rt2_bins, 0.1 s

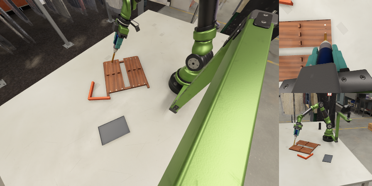R 467 86 154, 29 36 -89, 85 -52 7, 34. Camera 19 448 528, 28 -38 -88, -80 -59 0

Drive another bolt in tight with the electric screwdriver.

0 129 130 131 124 132 129 252
